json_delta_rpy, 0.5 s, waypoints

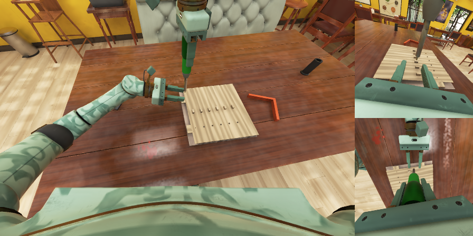R 520 -31 276, -2 0 -100, 97 23 -2, 37. L 519 -16 108, 0 -98 -21, -100 0 0, 40. Base. Head 0 60. Camera 175 0 500, 50 0 -87, 0 -100 0

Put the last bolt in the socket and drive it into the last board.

{"right": {"position": {"x": -36.1, "y": -67.7, "z": -22.1}, "rotation": {"roll": 0.0, "pitch": -0.2, "yaw": -25.0}, "grip": 0.18}, "left": {"position": {"x": -0.3, "y": 32.2, "z": 33.1}, "rotation": {"roll": 16.1, "pitch": 0.0, "yaw": -0.5}}, "base": {"forward": -0.3, "left": 0.0, "turn_left": 0.0}}
